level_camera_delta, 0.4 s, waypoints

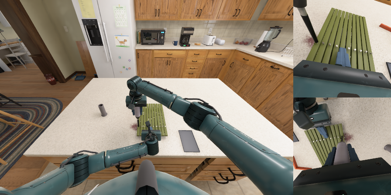R -56 450 409, 0 100 0, -100 0 -5, 34. L 26 584 386, 0 56 83, 100 0 -1, 0. Base. Head 0 39. Camera 634, 0 63 78, 100 0 0

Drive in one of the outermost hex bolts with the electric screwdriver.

R499501500500500500467 L499506499498500500500 E499500
